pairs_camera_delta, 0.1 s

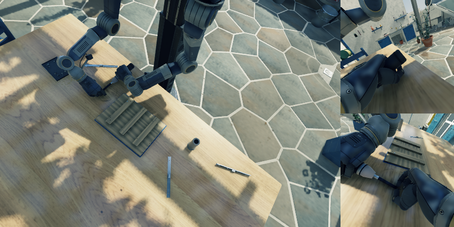R -391 -126 1005, 9 22 97, 69 69 -22, 2, tips 17 34 106, 19 58 108, 7 45 63, -10 43 57, -22 41 51. L -280 -255 1089, -23 -10 97, 54 82 22, 0, tips 36 -63 103, 20 -35 71, 5 -34 71, -9 -29 67, -21 -28 65. Base. Camera 907, 17 -42 -89

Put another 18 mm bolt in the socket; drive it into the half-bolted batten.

R: position x=+2 y=-7 z=-14 grip=-1 thumb thumb_x=+0 thumb_y=+1 thumb_z=+0 index index_x=-1 index_y=+1 index_z=+0 middle middle_x=+0 middle_y=-1 middle_z=+4 ring ring_x=+0 ring_y=-1 ring_z=+2 little little_x=+0 little_y=-1 little_z=+2 | L: position x=+6 y=-4 z=-1 rotation rx=-0.2 ry=-0.1 rz=+0.0 thumb thumb_x=-2 thumb_y=-3 thumb_z=-1 index index_x=+2 index_y=-8 index_z=-15 middle middle_x=+0 middle_y=-8 middle_z=-14 ring ring_x=-2 ring_y=-12 ring_z=-12 little little_x=+0 little_y=-12 little_z=-21 | base forward=+0 left=+0 turn_left=+0.0
